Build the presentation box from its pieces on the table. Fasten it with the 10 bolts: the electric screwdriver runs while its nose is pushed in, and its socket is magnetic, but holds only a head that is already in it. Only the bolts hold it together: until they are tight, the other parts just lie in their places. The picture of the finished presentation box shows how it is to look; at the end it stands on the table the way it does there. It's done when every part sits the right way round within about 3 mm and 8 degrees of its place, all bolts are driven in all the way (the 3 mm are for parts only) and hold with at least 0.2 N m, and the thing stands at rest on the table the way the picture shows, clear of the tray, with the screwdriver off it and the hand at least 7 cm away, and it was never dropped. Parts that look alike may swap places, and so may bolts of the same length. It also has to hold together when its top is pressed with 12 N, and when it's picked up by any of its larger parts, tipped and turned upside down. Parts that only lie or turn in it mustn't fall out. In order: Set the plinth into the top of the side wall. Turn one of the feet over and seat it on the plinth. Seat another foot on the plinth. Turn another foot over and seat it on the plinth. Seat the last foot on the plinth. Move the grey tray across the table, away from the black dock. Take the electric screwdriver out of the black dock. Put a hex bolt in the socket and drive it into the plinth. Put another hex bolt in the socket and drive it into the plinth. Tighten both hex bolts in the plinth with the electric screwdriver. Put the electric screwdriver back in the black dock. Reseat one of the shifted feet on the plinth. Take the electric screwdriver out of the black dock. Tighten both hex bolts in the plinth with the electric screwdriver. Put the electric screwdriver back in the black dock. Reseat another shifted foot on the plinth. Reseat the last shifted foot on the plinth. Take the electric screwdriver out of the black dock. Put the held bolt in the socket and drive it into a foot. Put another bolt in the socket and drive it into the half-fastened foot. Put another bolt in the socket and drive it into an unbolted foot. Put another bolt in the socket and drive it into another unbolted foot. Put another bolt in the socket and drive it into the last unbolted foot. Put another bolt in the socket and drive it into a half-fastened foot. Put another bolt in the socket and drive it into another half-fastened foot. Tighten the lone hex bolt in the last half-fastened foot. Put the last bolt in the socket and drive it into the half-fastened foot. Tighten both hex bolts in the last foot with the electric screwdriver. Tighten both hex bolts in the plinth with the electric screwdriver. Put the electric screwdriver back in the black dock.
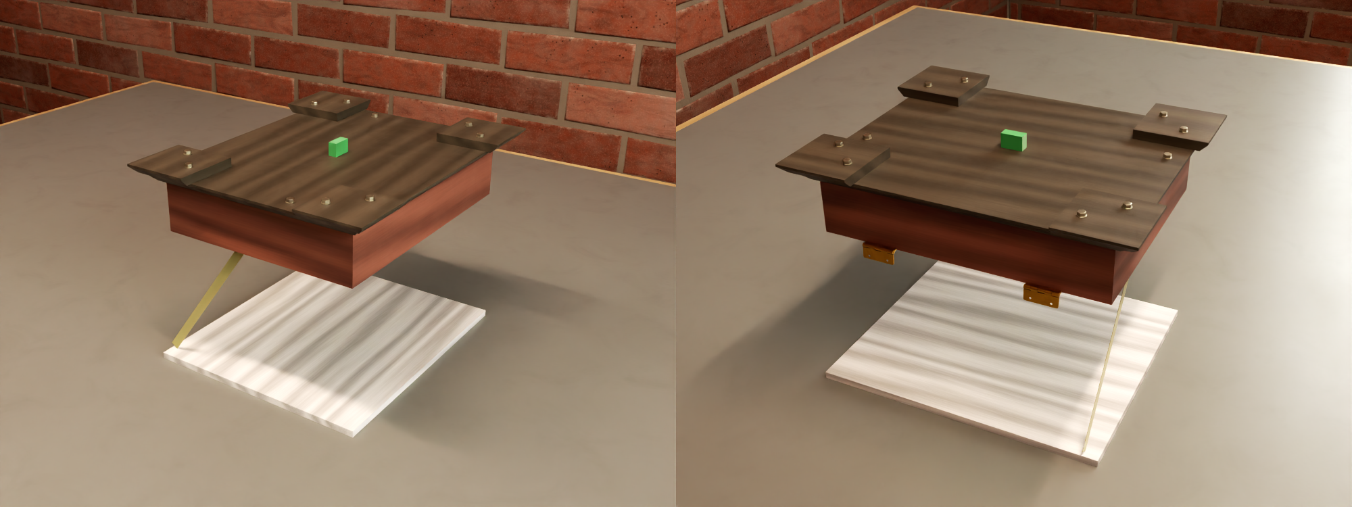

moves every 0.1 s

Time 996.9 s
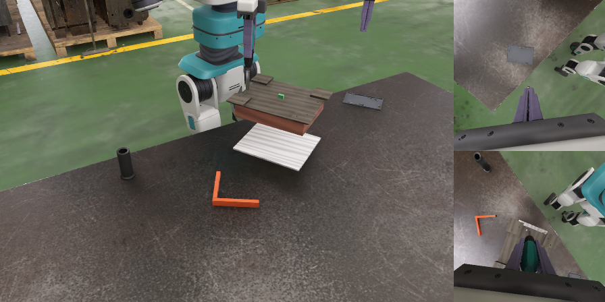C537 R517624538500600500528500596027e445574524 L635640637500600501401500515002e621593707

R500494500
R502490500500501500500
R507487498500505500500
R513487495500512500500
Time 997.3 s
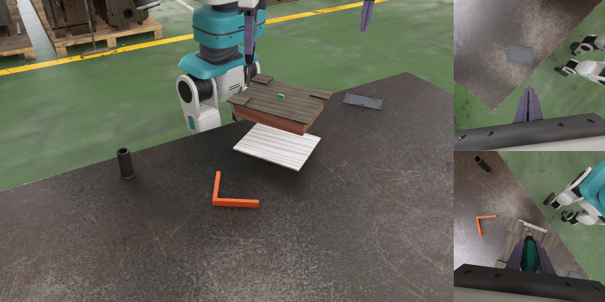C537 R519621538500600500531500595027e447573524 L635640637500600501401500515002e621593707

R522490492500522500500
R531493488499530500500e528489500
R540496485499537500500
R544497484499541500500
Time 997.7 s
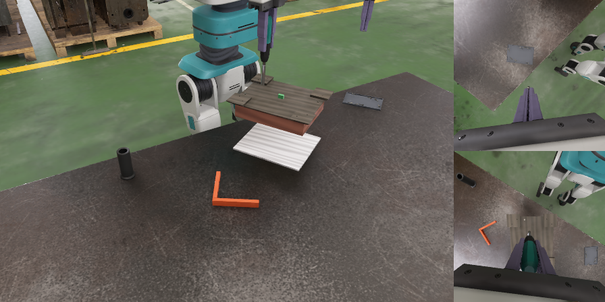C537 R532618533499600500568500573027e460569524 L635640637500600501401500515002e621593707

R545500483500543500500
R545501483499543499500e539493508
R545502484499543499500
R545500485499542499500
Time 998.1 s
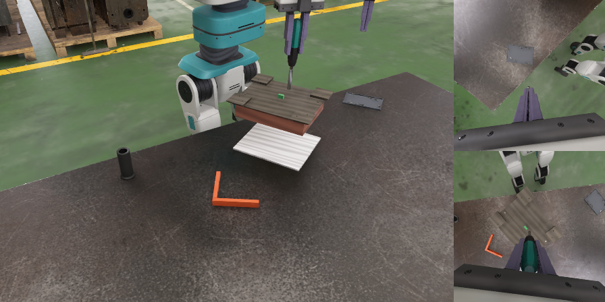C537 R552618525499600501599501515027e479566528 L635640637500600501401500515002e621593707

R543504485499539499500
R539508486499535499500
R528512489499526499500
R517513492499516499500
